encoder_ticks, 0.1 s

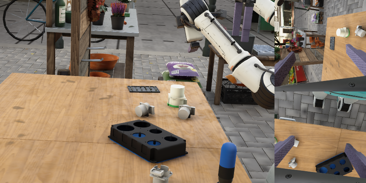R joints 120 31 -74 114 128 -105 93, 289 -96 1131, 0 0 -100, 0 100 0, 128. L joints 68 30 -38 88 116 -76 64, 488 -5 1154, -7 -94 -34, -23 35 -91, 128. Torso joints 331. Base. Camera 690 1506 1363, -3 -96 -27, -100 1 6
3412,2395,1208,3347,3501,848,3103,128,2824,2387,1610,3055,3365,1183,2772,128,331,0,0,2048

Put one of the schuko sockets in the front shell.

3412,2396,1208,3346,3502,847,3102,128,2876,2329,1525,3006,3369,1206,2955,128,330,0,0,2048
